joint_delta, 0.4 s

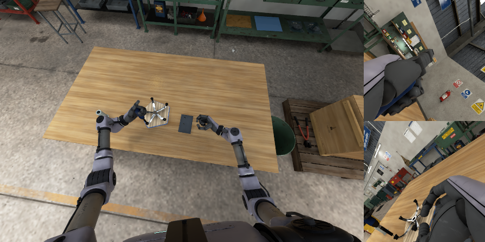R joints -4 13 94 92 -51 3, 465 -128 172, 3 99 -17, 100 -4 -5, 2, tips 15 34 108, 22 58 110, 5 43 74, -11 40 66, -27 38 59. L joints 24 17 58 118 -84 -12, 524 153 268, -34 -93 12, -93 32 -18, 0, tips 66 -94 79, 21 -41 73, 5 -39 73, -11 -36 71, -28 -44 73. Torso joints 563. Base. Camera 215 -7 890, 36 -4 -93, -12 -99 0

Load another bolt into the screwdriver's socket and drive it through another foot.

R500500500500500500499t500500500i500499500m500500500r500500500l500500500 L502499494496497494500t498499500i500499496m500499494r500498496l500500498 B500500500
